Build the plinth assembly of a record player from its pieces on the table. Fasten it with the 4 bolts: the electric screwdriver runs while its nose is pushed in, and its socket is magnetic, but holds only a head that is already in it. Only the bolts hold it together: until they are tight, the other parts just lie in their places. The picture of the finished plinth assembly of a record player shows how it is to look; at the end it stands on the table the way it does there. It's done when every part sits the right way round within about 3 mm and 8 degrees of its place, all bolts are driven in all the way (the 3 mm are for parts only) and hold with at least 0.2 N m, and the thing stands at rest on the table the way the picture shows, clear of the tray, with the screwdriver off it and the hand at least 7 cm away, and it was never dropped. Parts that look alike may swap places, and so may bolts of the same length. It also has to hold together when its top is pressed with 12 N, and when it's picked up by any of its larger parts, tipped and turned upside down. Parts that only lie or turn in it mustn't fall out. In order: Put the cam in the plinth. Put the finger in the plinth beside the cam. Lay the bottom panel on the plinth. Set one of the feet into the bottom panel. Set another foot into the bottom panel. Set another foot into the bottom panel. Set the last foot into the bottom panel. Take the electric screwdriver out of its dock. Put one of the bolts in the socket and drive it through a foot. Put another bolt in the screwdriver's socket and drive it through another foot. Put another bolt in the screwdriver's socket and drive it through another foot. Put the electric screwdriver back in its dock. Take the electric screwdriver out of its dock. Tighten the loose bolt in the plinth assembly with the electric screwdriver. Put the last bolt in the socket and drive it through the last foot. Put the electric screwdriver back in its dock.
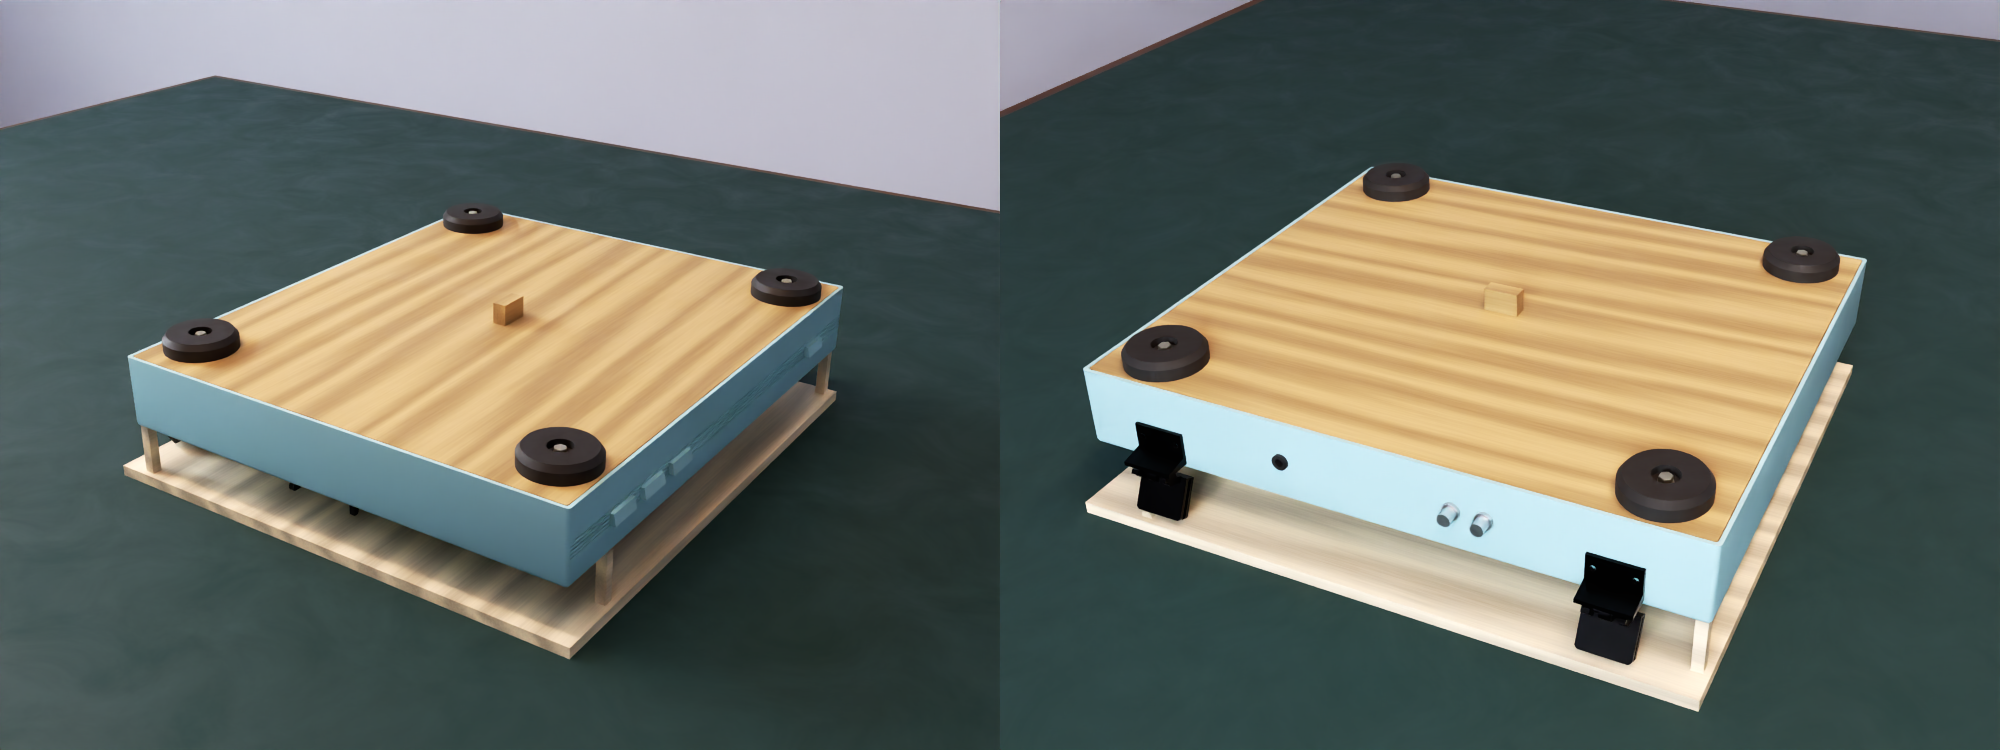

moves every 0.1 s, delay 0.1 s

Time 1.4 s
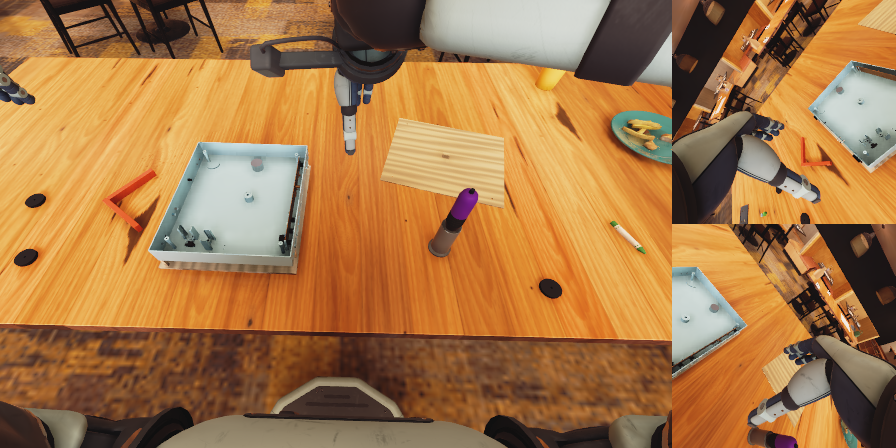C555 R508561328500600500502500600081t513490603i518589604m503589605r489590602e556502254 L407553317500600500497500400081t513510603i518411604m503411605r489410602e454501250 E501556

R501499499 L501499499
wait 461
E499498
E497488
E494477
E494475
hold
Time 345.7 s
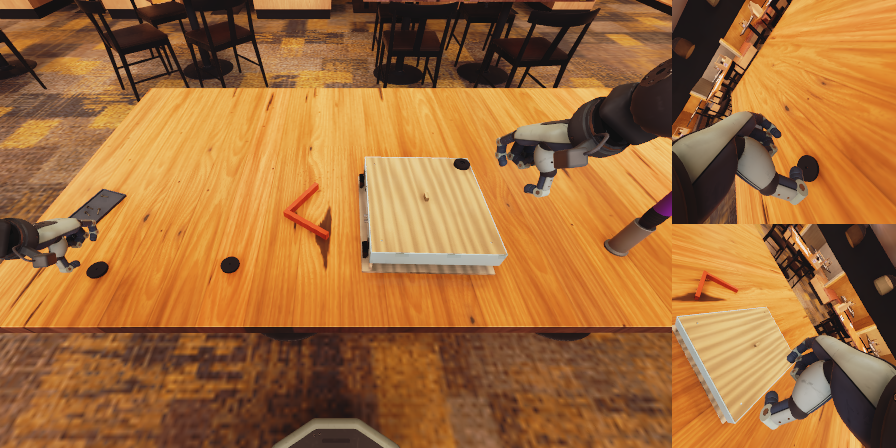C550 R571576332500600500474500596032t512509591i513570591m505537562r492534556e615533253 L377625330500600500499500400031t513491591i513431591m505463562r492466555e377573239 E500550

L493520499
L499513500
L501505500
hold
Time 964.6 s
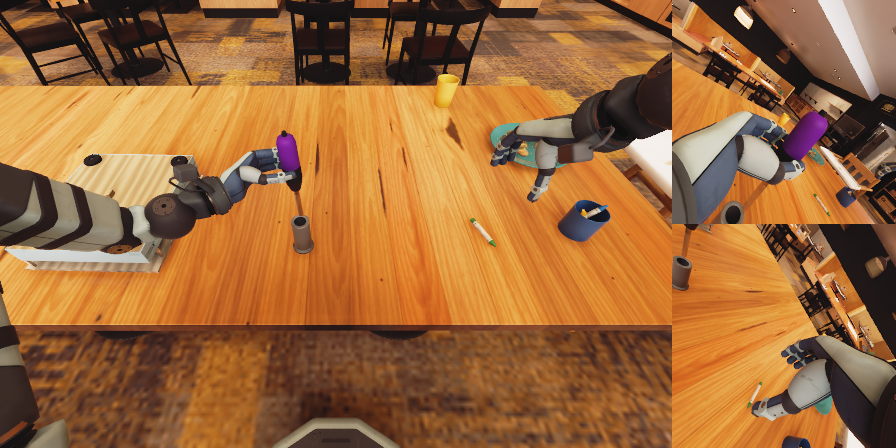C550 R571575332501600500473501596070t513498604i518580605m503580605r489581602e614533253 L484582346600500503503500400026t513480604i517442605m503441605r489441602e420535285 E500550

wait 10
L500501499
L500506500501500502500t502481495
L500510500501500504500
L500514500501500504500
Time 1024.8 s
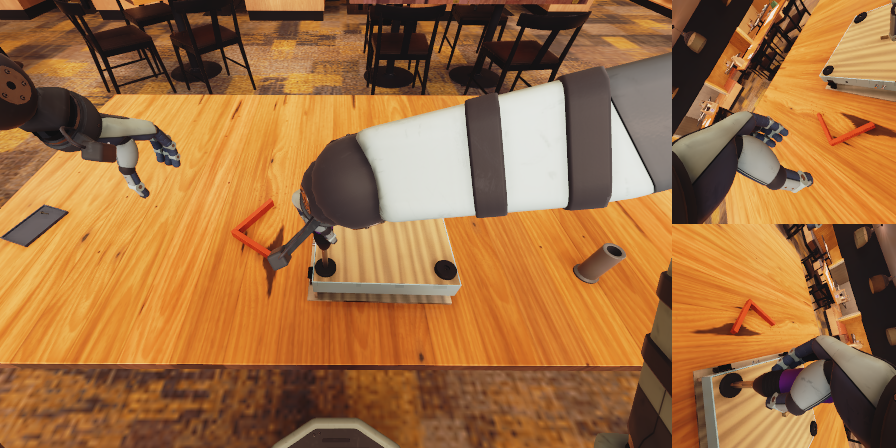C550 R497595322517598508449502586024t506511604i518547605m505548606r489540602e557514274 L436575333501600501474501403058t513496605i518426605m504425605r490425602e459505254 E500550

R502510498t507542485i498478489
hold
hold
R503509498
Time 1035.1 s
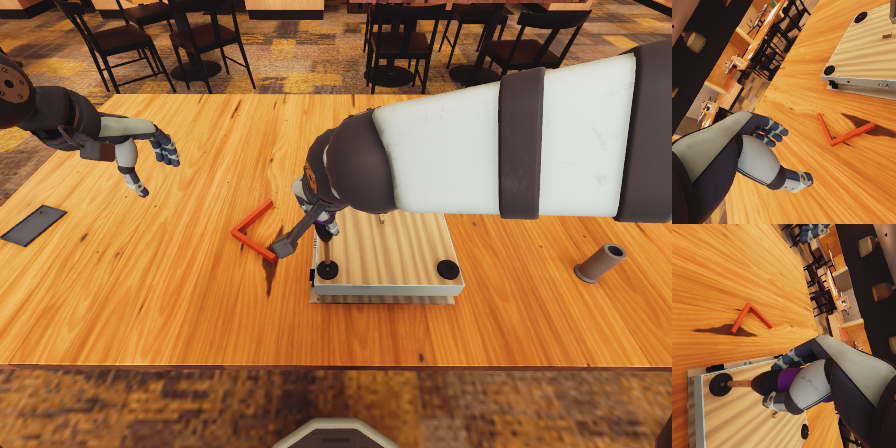C550 R497587322518598509444503583024t507511604i519547606m504547607r489540602e556508262 L436574332501600500474501403058t513496605i518426605m504425605r490425602e459505253 E500550

R522472504500502500500e528503504
R536483509500503500500
R546492512500504500500
R550494513500504500500
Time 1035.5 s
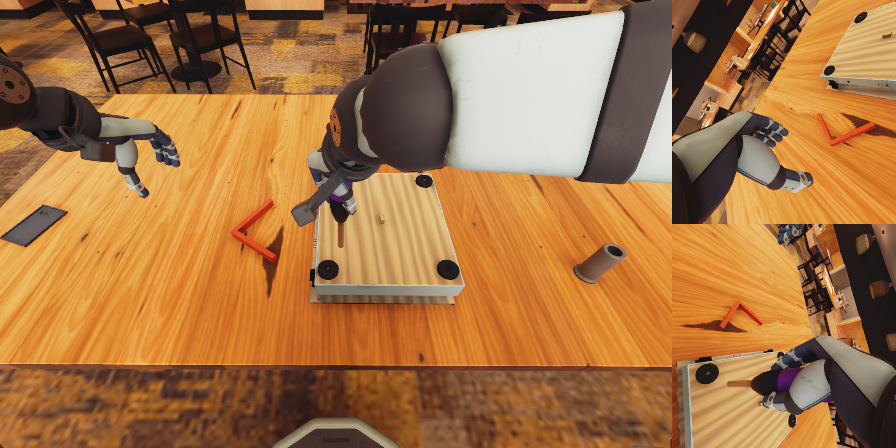C550 R506578324518598508446503584024t507511604i519547606m504547606r489540602e566508262 L436575332501600501474501403058t513496605i518426605m504425605r490425602e459505253 E500550

R549494513500504500500e534507497
R549496512500505500500
R548497511500505500500
R547496511500504500500
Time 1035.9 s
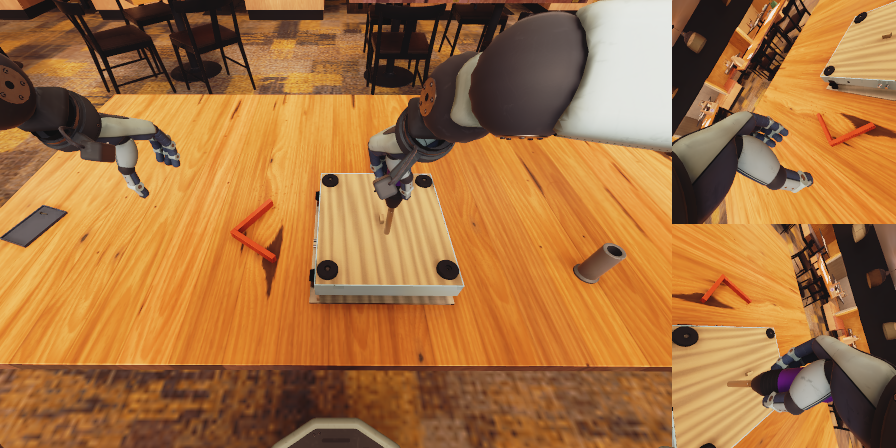C550 R526576330518598507452503588024t507511604i519547606m504547606r489540602e581511260 L436574332501600501474501403058t513496605i518426605m504425605r490425602e459505253 E500550

R547495512500504500500e530515500
R548495512500504500500
R548497511500505499500
R547496511500505499500
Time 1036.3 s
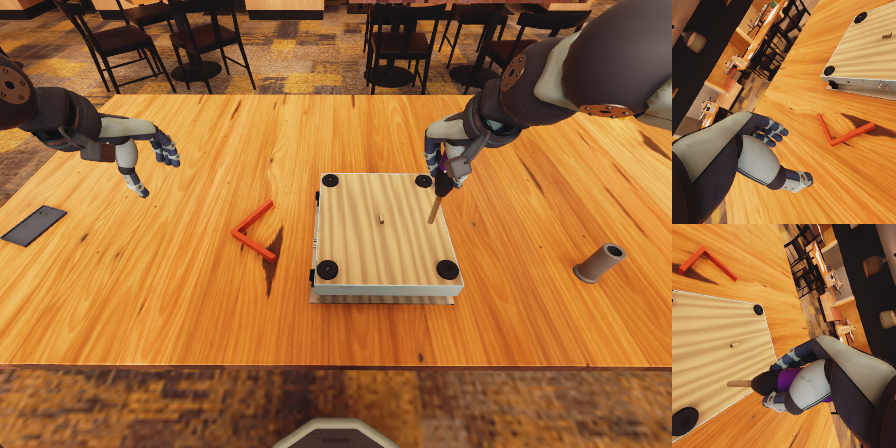C550 R547575335518598506457503590024t507511604i519547606m504547606r489540602e593516259 L436575332501600501474501403058t513496605i518426605m504425605r490425602e459505253 E500550

R545496510500504500500e518512497
R542496510500504500500
R536496509
R526496506500502499500
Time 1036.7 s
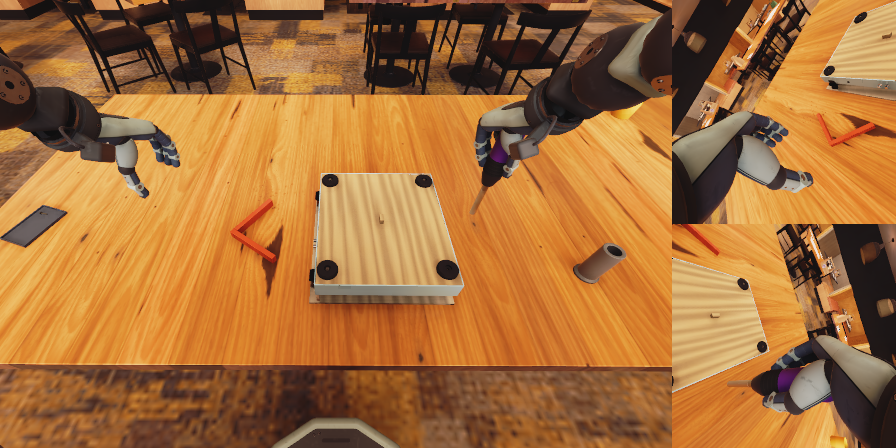C550 R566574340519598504463503593024t507511604i519547606m504547606r489540602e601521256 L436574332500600501474501403058t513496605i518426605m504425605r490425602e459505253 E500550

R515497502500502500500
R505497500
hold
R499498499500500499500
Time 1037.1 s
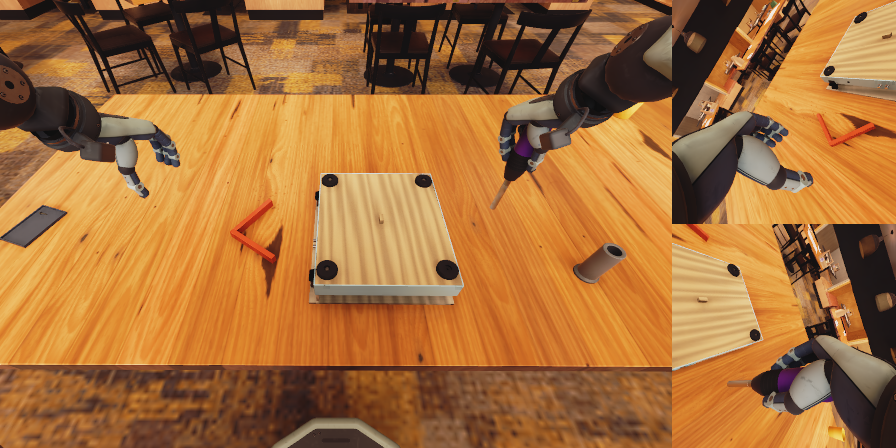C550 R574573342518598504465503594024t507511604i519547606m504547606r489540602e603522255 L436574332500600501474501403058t513496605i518426605m504425605r490425602e459505253 E500550

hold
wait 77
Rt504524496
hold
hold
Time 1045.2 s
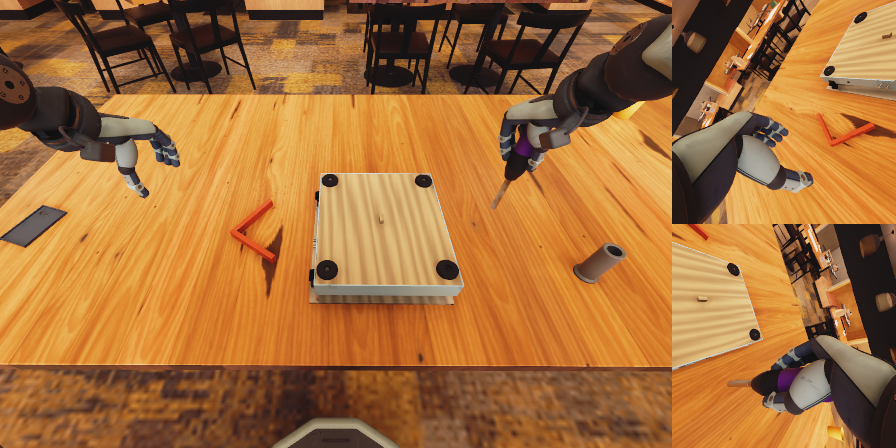C550 R574573342519598504465503594024t507511604i519547606m504547606r489540602e602522256 L436574332500600501474501403058t513496605i518426605m504425605r490425602e459505253 E500550

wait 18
Rm500490495
hold
hold
hold
Rt503525496i497486494
hold
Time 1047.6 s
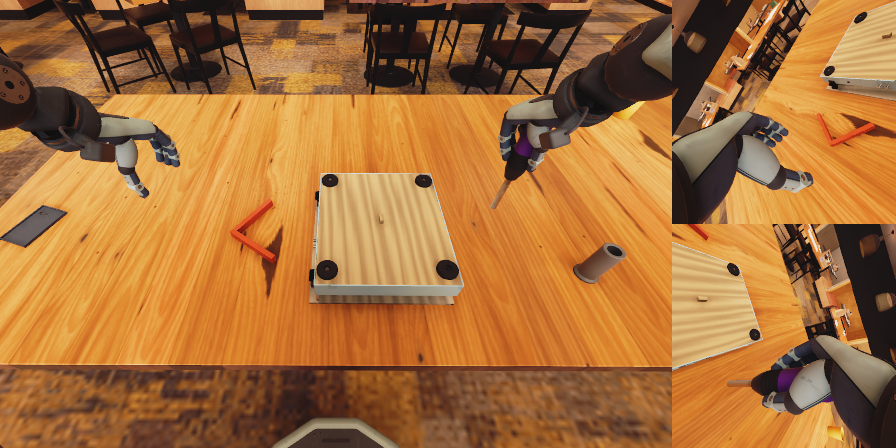C550 R574573342519598504465503594024t507511604i519547606m504547606r489540602e602522256 L436574332500600501474501403058t513496605i518426605m504425605r490425602e459505253 E500550

hold
Ri501487495
Ri502488496
Rt502525495i501488495
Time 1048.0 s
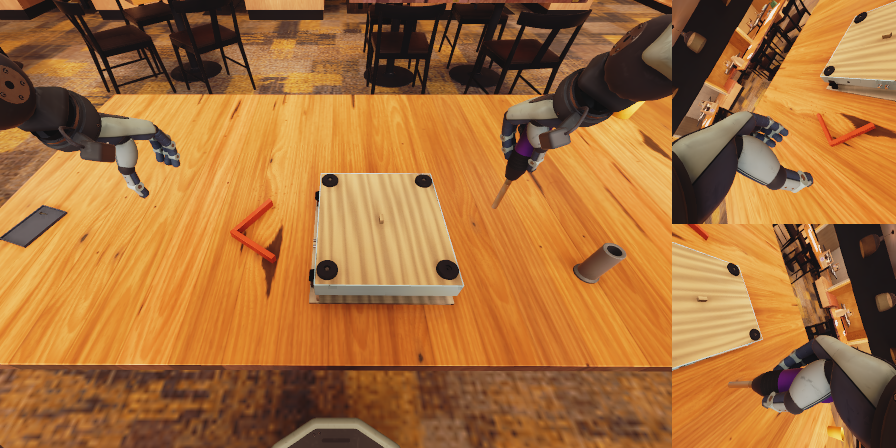C550 R574573342519598504465503594025t507510604i515548606m503547606r489540602e602522256 L436574332500600501474501403058t513496605i518426605m504425605r490425602e459505253 E500550

Ri499486494
hold
hold
Ri500487495
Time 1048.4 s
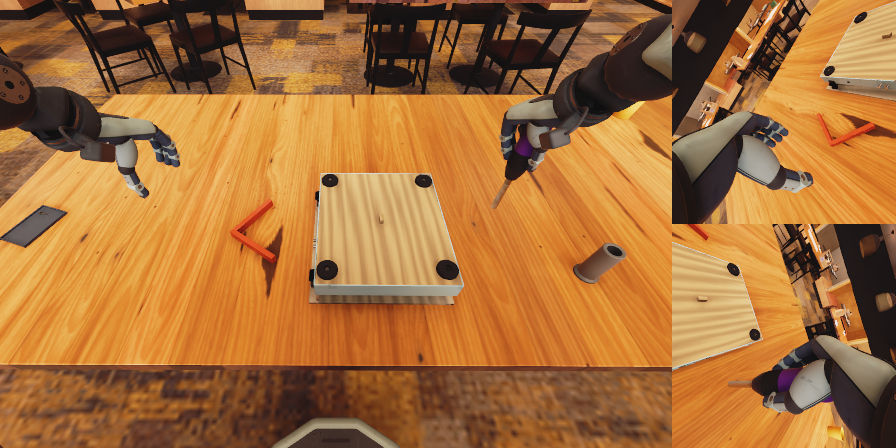C550 R574573342519598504465503594024t506511604i516548606m503547606r489540602e602522256 L436574332500600501474501403058t513496605i518426605m504425605r490425602e459505253 E500550

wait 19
Rt502524496
hold
hold
hold
Rt502524495
hold
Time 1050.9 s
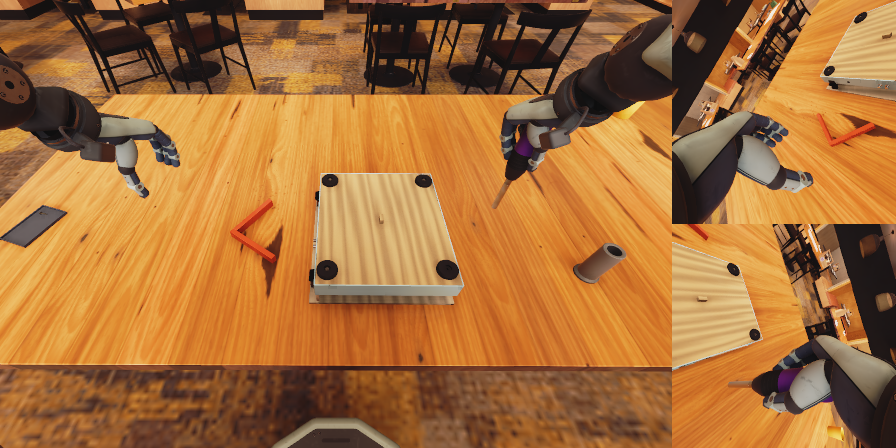C550 R574573342519598504465503594024t506511604i516548606m503547606r489540602e602522256 L436574332500600501474501403058t513496605i518426605m504425605r490425602e459505253 E500550

hold
hold
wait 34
B500501500
B503506500
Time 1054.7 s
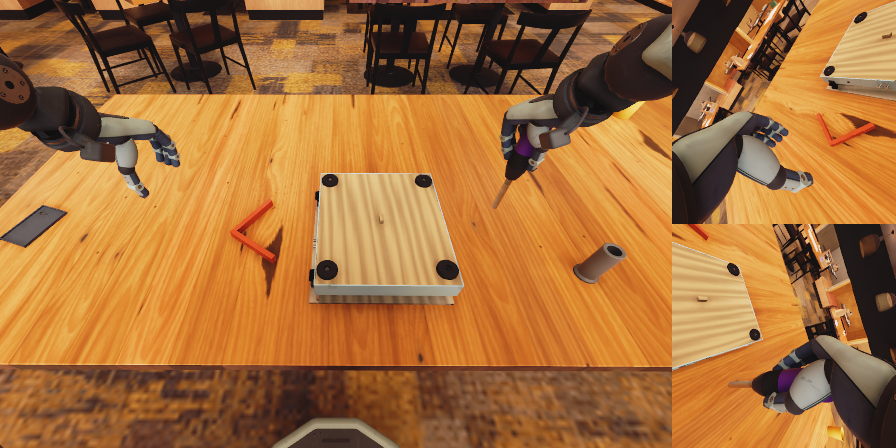C550 R574573342519598504465503594024t506511604i516548606m503547606r489540602e602522256 L436574332500600501474501403058t513496605i518426605m504425605r490425602e459505253 E500550

B509515500
B516526500
B521535500
B525543500
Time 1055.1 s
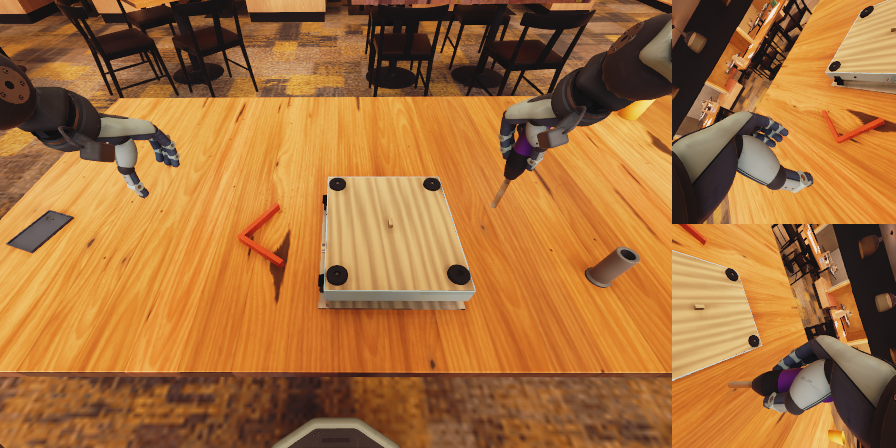C550 R573573343519598504465503594024t506511604i516548606m503547606r489540602e602522256 L435574333500600501474501403058t513496605i518426605m504425605r490425602e459505253 E500550

B529550499
B532555499
B533557499
Rm501489494 B534558500
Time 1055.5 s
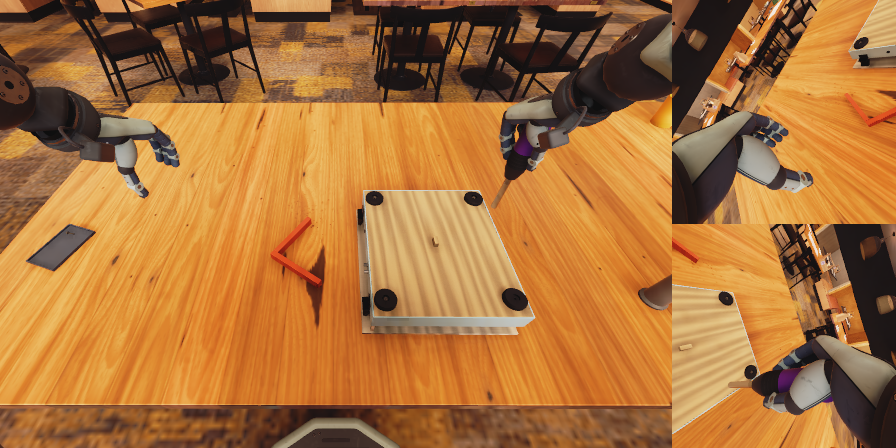C550 R574573342519598504465503594024t506511604i516548606m503547606r489540602e605522254 L436574333500600501474501403058t513496605i518426605m504425605r490425602e461505252 E500550

B533557500
B531553500
Rm500490495 B528547500
B524540499
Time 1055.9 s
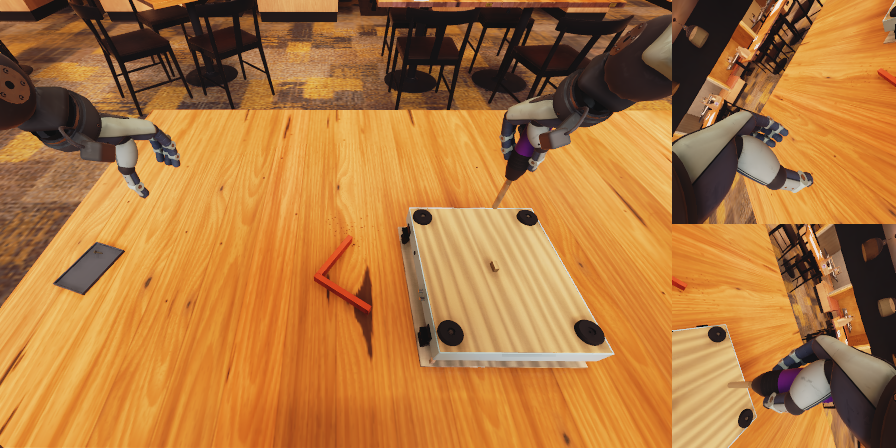C550 R574573342520598503465504594025t506510604i516548606m504547606r489540602e606522253 L436575332501600500474501403058t513496605i518426605m504425605r490425602e462505251 E500550

B518532499
B513523500
B507513500
Rm500489494
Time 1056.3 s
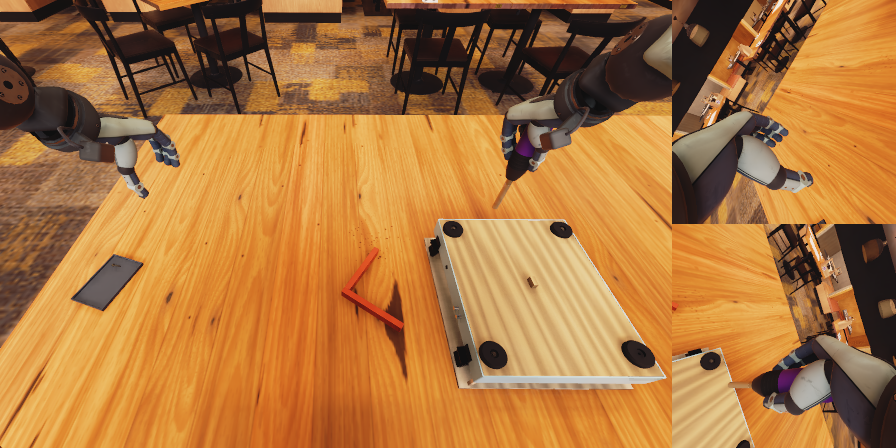C550 R574573342520598504466503594024t505511604i516548606m504547606r489540602e604522254 L436575332501600500474501403058t513496605i518426605m504425605r490425602e460504252 E500550

hold
hold
Rm502489494
hold
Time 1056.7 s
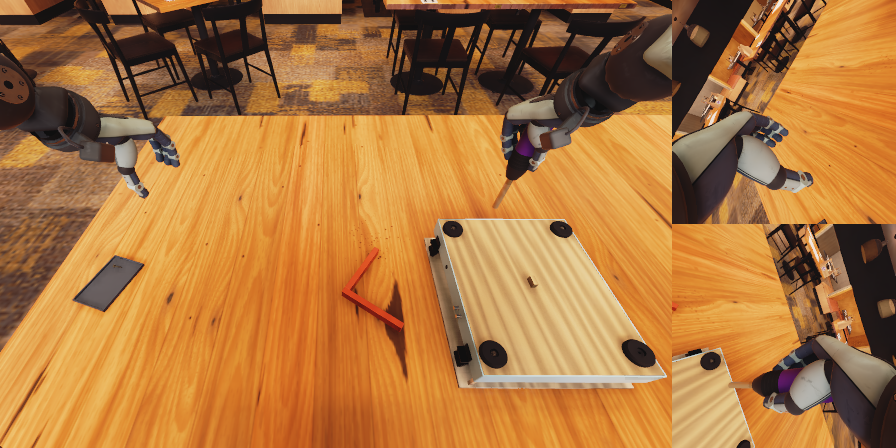C550 R574573342519598504466503594024t505511604i516548606m502547606r489540602e602522256 L436574332500600501474501403058t513496605i518426605m504425605r490425602e458505253 E500550

hold
Rm501489495
Rm501490495
hold
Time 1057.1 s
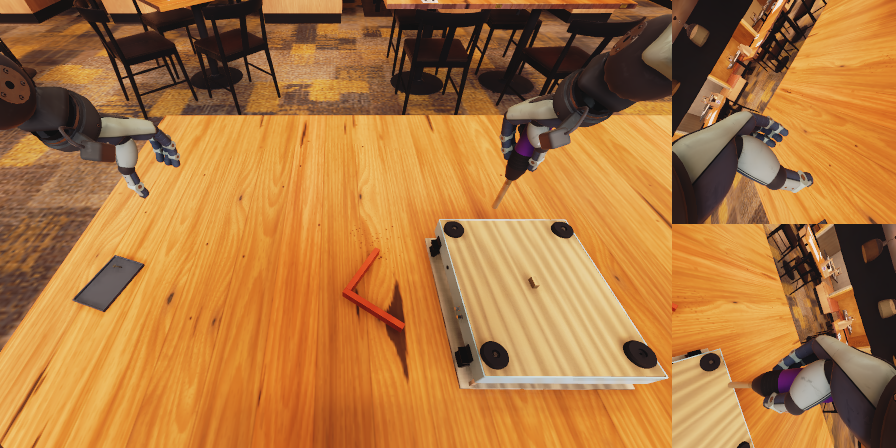C550 R574573342519598504465503594024t505511604i516548606m504547606r489540602e602522255 L436574332500600500474501403058t513496605i518426605m504425605r490425602e459505253 E500550

hold
hold
Rm499490495
hold
Ri501488495
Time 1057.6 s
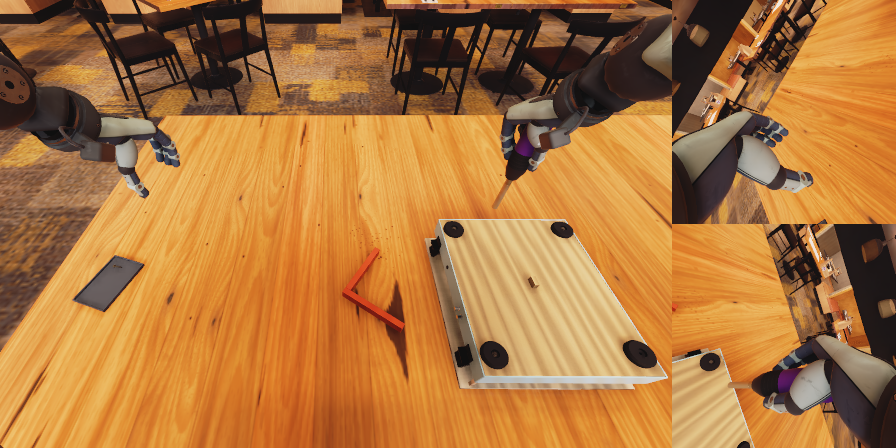C550 R574573342519598504465503594025t505510604i516548606m504548606r489540602e602522255 L436574332500600501474501403058t513496605i518426605m504425605r490425602e459505253 E500550

Rm501489494
hold
Ri499487495
Rm500490495
